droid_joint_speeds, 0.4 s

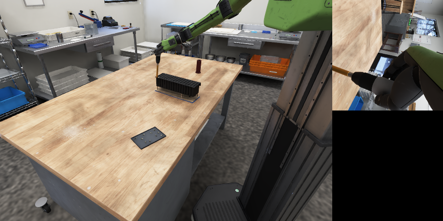R joints -22 66 49 39 -4, 382 -703 285, 63 -59 -50, 69 73 1, 25, tips 20 25 124, 24 67 126, 6 63 125, -10 43 55. Torso joints 905. Base. Camera 487 495 606, -11 -84 -54, -99 13 0

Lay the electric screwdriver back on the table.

[-0.05, 0.08, -0.03, 0.17, 0.02, 0.89, 0.000, 0.000, 0.000, 0.000, 0.000, 0.000, 0.000, 0.000, 0.000, 0.000, 0.000, 0.000, 0.000, 0.000, 0.000, 0.000]
